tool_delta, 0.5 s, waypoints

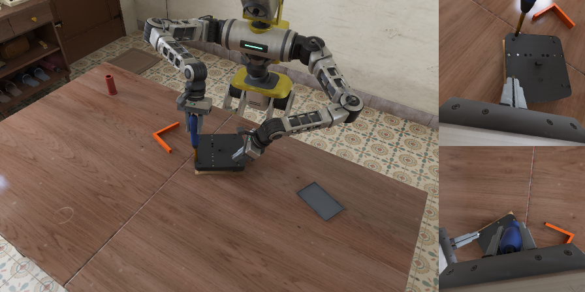R -82 781 879, -6 97 -26, -96 1 27, 30. L 74 898 856, -56 82 14, 20 -3 98, 2. Base. Camera 1748, 1 70 71, 100 -1 0

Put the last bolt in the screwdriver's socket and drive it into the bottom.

R498501505501500500470 L531508561500513505498 B499500500
